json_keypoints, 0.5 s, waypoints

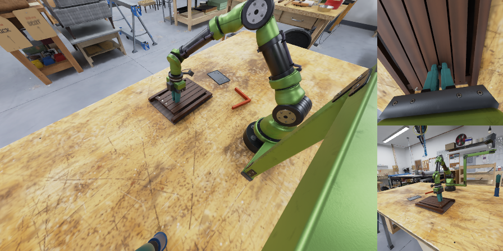R 460 138 45, 0 9 -100, -100 -1 0, 12. Camera 32 450 536, 41 -40 -82, -69 -72 0
{"arm": {"points": [459.6, 126.9, 164.6, 475.7, 137.9, 45.2, 443.6, 137.7, 45.1]}}

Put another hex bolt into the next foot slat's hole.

{"arm": {"points": [460.8, 140.5, 163.7, 471.1, 140.7, 43.7, 451.0, 140.8, 43.6]}}
